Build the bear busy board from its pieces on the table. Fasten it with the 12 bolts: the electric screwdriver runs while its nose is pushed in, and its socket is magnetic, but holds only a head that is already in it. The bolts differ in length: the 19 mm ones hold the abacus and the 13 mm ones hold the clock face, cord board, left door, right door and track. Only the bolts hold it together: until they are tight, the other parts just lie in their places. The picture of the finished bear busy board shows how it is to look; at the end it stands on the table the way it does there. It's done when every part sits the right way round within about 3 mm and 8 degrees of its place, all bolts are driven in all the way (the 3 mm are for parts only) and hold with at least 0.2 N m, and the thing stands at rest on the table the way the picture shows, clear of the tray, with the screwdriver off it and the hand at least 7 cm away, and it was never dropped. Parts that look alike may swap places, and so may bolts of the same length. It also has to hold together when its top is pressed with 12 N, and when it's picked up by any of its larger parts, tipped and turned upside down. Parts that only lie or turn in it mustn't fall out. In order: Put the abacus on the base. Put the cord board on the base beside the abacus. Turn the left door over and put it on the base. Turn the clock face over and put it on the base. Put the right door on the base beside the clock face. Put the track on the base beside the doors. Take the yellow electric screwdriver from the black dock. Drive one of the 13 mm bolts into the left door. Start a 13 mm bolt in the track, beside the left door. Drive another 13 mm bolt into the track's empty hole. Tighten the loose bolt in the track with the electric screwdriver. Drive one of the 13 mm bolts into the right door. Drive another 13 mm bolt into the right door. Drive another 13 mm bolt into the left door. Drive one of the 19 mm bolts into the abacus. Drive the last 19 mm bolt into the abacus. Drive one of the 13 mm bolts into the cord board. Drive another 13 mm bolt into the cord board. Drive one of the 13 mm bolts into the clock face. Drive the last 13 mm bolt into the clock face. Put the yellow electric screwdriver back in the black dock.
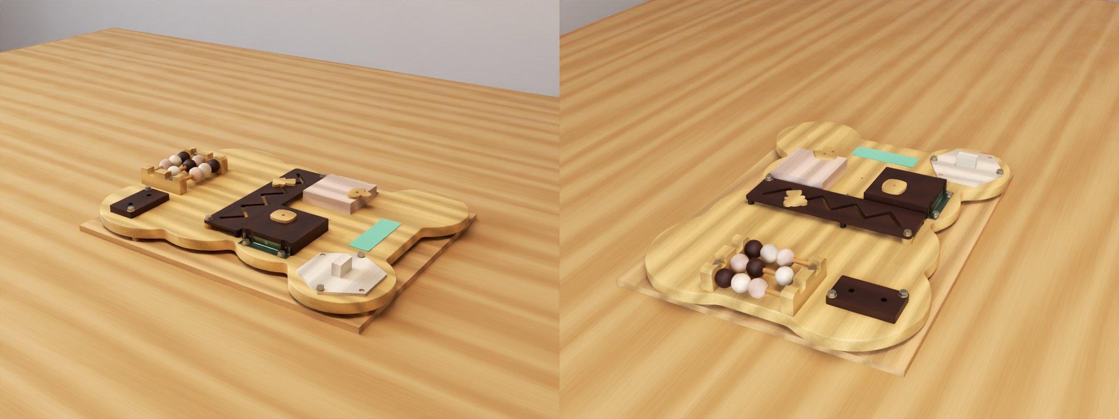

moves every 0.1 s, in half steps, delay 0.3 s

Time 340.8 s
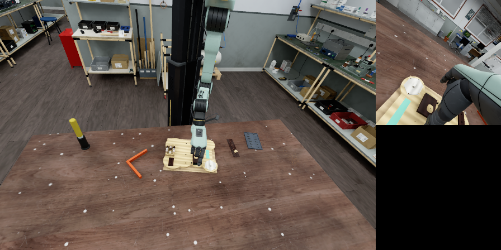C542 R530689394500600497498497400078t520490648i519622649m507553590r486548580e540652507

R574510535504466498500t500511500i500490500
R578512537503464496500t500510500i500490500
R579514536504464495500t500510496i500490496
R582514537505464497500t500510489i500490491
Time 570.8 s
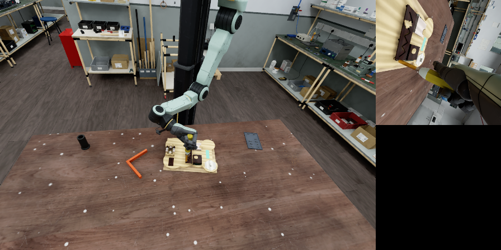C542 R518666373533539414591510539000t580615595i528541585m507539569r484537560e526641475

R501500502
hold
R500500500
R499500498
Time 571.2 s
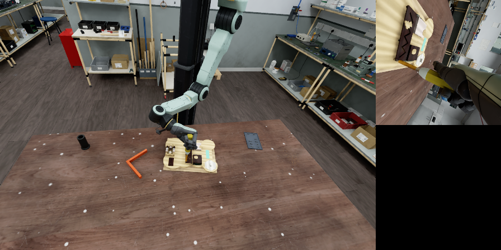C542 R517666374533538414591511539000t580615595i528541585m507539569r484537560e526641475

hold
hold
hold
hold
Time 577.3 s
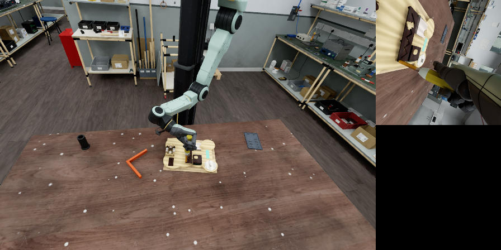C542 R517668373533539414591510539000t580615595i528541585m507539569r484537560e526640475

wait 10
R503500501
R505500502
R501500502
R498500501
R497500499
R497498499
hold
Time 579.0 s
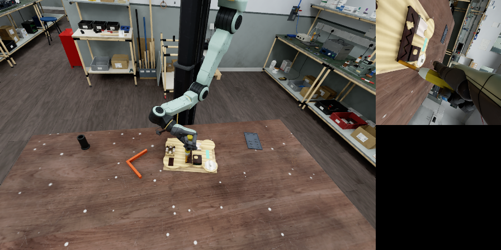C542 R517668373533539414591510539000t580615595i528541585m507539569r484537560e526641475

R497498499
hold
hold
hold
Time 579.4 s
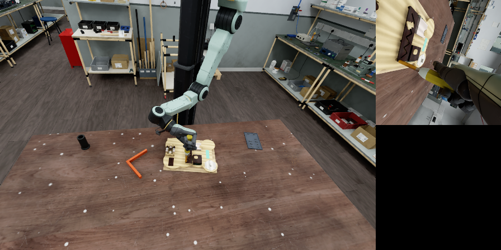C542 R517668373533539414591510539000t580615595i528541585m507539569r484537560e526640474

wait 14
R503502501
R506504499
R505508497
R504510498
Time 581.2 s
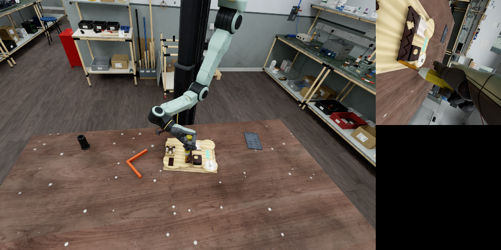C542 R517668373533539414591510539000t580615595i528541585m507539569r484537560e526640474

R502512499
hold
R500508500
R500508500
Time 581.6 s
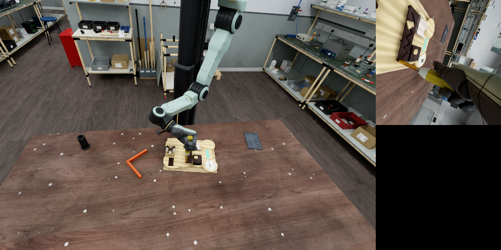C542 R518669373533540414591510540000t580615595i528541585m506539569r484537560e526640474

hold
hold
R500508500
hold
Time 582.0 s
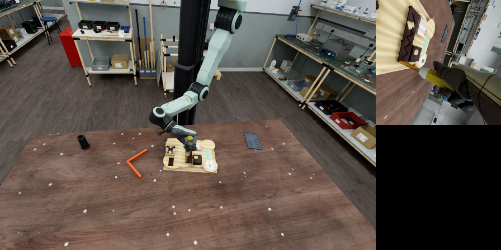C542 R518669373533540414591510540000t580615595i528541585m506539569r484537560e526640474

hold
R502508499
hold
hold
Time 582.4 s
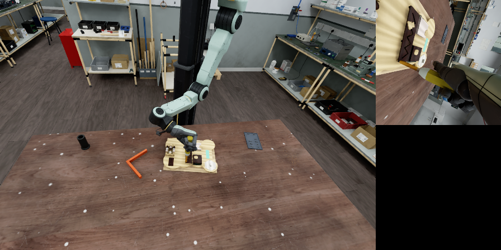C542 R518669373533540414591510540000t580615595i528541585m506539569r484537560e526640474

hold
hold
hold
R500508500
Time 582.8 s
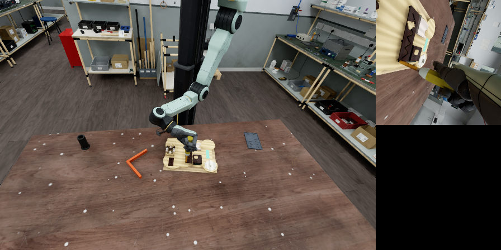C542 R518669373533540414591510540000t580615595i528541585m506539569r484537560e526640474

hold
hold
hold
hold
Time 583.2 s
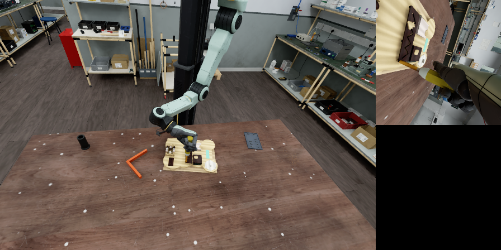C542 R518669373533540414591510540000t580615595i528541585m506539569r484537560e526640474

hold
hold
hold
R500508500
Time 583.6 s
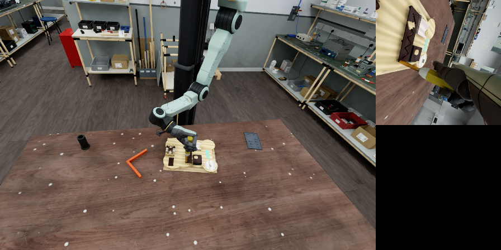C542 R518670373533540414591510540000t580615595i528541585m506539569r484537560e526640474

hold
hold
hold
hold
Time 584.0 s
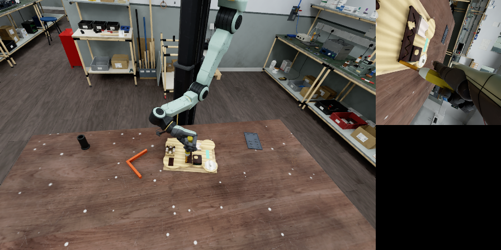C542 R518670373533540414591510540000t580615595i528541585m506539569r484537560e526640474

R499508498
hold
hold
R502508499
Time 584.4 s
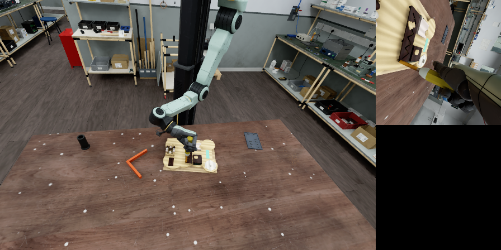C542 R518670373533540414591510540000t580615595i528541585m506539569r484537560e526640474

hold
R500508500
hold
hold
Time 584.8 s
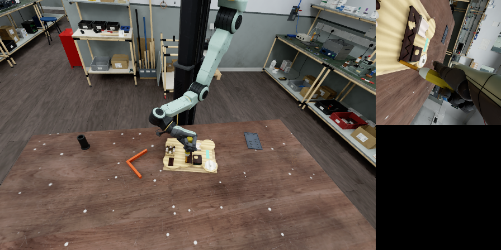C542 R518670373533540415591510540000t580615595i528541585m506539569r484537560e526640474

hold
R500508500
hold
hold
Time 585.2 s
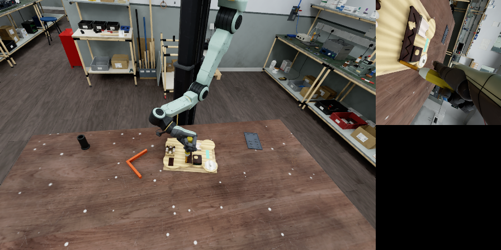C542 R518670373533540415591510540000t580615595i528541585m506539569r484537560e526640474

hold
hold
hold
hold
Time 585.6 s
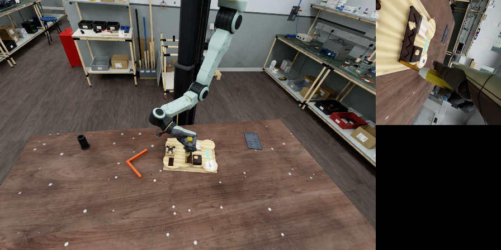C542 R517670373533540415591510540000t580615595i528541585m506539569r484537560e526640474

hold
hold
hold
hold
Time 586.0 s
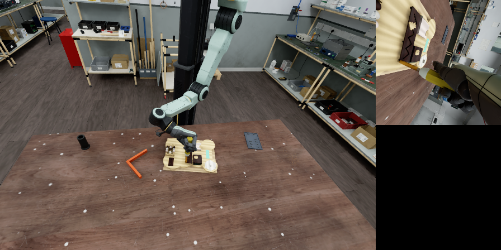C542 R517670373533540415591510540000t580615595i528541585m506539570r484537560e526640474

hold
hold
R501502502497496499500
R503496505497490499500
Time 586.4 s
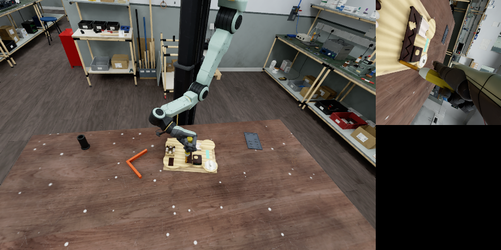C542 R517670373533540415591510540000t580615595i528541585m506539569r484537560e526640474

R503494505497488499500
R503496505497488499500
R502498504497494499500
R499498503500504500500
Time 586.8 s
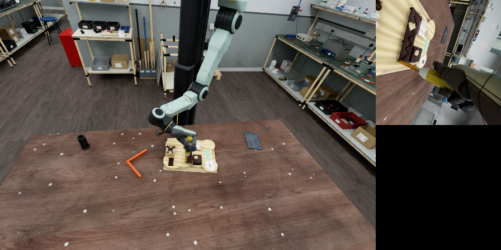C542 R518669373537540416589510544000t580615595i528541585m506539569r484537560e525639472

R498498501
R500496500500502500500
R499494503
R499492503
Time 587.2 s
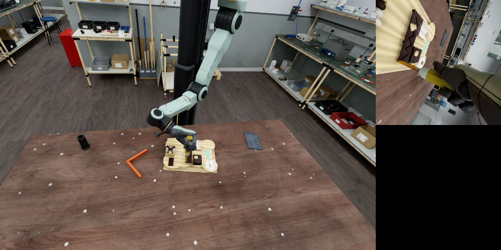C542 R518669374538539416589510545000t580614595i528541585m506539569r484537560e525639473

hold
hold
R500498500
R500498500
